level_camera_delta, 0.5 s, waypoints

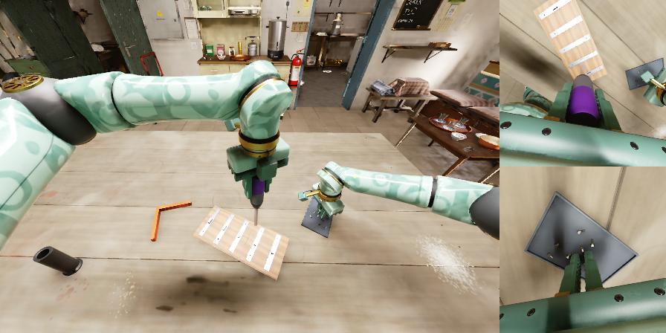R 272 560 343, 13 99 4, -32 0 95, 8. L 17 300 245, 1 100 -1, 91 0 41, 33. Base. Camera 1345, 0 68 73, 100 0 0

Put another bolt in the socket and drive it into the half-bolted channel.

R499510499501501500501 L500499500500500500490 B500500500
